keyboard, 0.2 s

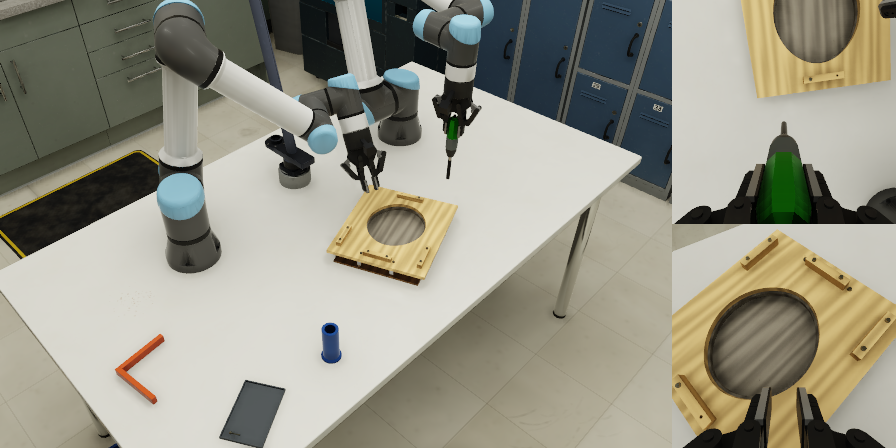R 62 1065 1416, 25 86 -45, -93 9 -35, 21. L 291 938 1489, -2 100 -2, -85 0 52, 30. Camera 1202, -2 65 76, 100 3 0

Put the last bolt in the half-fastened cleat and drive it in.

R> a36 r9 s28 i4 e7 L> d39 r4 w19 x12
